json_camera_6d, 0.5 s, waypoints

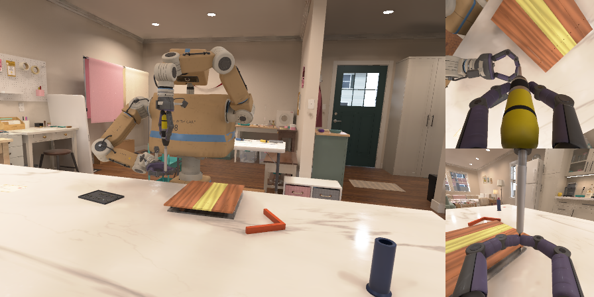R -219 99 1033, 52 17 -84, -86 5 -52, 0, tips 0 -7 129, 0 6 130. L -216 -45 1013, -4 99 15, 55 14 -83, 25, tips 0 21 145, 0 -20 146. Base. Camera 378, 4 -99 -16
{"right": {"position": [-0.219, 0.099, 1.033], "rotation": [0.045, -0.983, -0.176, -0.855, 0.054, -0.516], "gripper": 0.000, "thumb": [0.000, -0.007, 0.129], "index": [0.000, 0.006, 0.130]}, "left": {"position": [-0.216, -0.045, 1.013], "rotation": [0.837, -0.050, 0.545, 0.546, 0.143, -0.825], "gripper": 0.025, "thumb": [0.000, 0.021, 0.145], "index": [0.000, -0.020, 0.146]}, "base": [0.000, 0.000, 0.000]}

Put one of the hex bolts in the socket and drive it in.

{"right": {"position": [-0.219, 0.099, 1.033], "rotation": [0.045, -0.983, -0.176, -0.855, 0.053, -0.516], "gripper": 0.000, "thumb": [0.000, -0.005, 0.129], "index": [0.000, 0.001, 0.127]}, "left": {"position": [-0.217, -0.046, 1.013], "rotation": [0.765, -0.069, 0.641, 0.643, 0.135, -0.753], "gripper": 0.010, "thumb": [0.000, -0.002, 0.135], "index": [0.000, 0.012, 0.130]}, "base": [0.000, 0.000, 0.000]}
